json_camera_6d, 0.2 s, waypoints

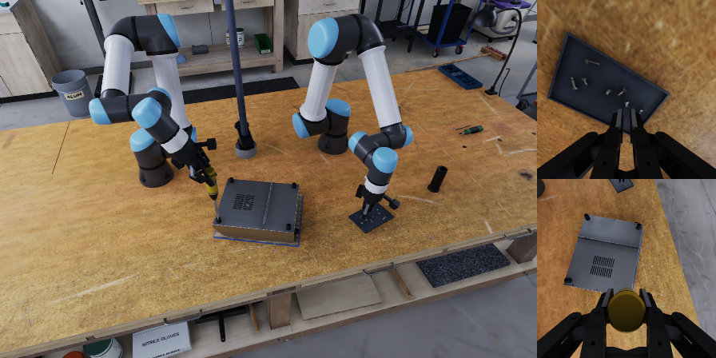R -186 -9 1045, 50 62 61, 5 68 -73, 36. L 366 129 1246, -2 70 71, -47 62 -63, 9. Camera 999, -2 -73 -69
{"right": {"position": [-0.186, -0.009, 1.045], "rotation": [0.864, -0.395, -0.312, 0.048, 0.682, -0.730], "gripper": 0.036}, "left": {"position": [0.366, 0.129, 1.246], "rotation": [0.883, 0.348, -0.314, -0.469, 0.623, -0.626], "gripper": 0.009}}

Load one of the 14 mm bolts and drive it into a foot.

{"right": {"position": [-0.186, -0.005, 1.048], "rotation": [0.865, -0.394, -0.311, 0.048, 0.681, -0.731], "gripper": 0.026}, "left": {"position": [0.365, 0.134, 1.250], "rotation": [0.883, 0.348, -0.315, -0.469, 0.622, -0.627], "gripper": 0.009}}
